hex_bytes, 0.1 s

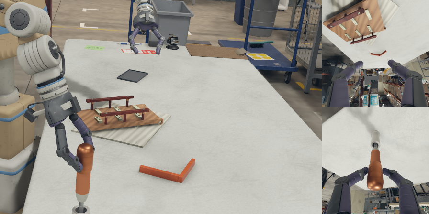R -115 515 986, 43 89 -14, 33 -1 94, 29, tips 0 -23 145, 0 22 145. L -3 488 1807, 12 71 -70, 99 0 16, 60, tips 0 38 146, 0 -38 147. Base. Camera 739, 3 36 93, 100 -9 0

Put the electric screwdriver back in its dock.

8257F883D800800800E39800800800800800800800800800800800800871800800800800800800800800800
